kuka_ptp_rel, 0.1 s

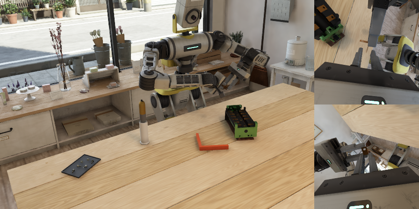R joints 75 36 -91 110 -47 44 49, 305 63 174, -39 82 -43, -27 -54 -80, 13. L joints 47 50 -46 125 -78 87 -10, 303 100 164, -26 -55 -79, -91 -13 39, 24. Torso joints 365. Base. Camera 1536 -977 760, -82 42 -40, 48 88 -5

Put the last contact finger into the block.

R: PTP_REL {A1 0.04, A2 0.69, A3 0.40, A4 -0.04, A5 0.46, A6 0.78, A7 -0.40}
R: GRIP(0.2)
L: PTP_REL {A1 1.57, A2 0.49, A3 0.61, A4 -0.31, A5 1.25, A6 1.23, A7 2.04}
L: GRIP(28.2)
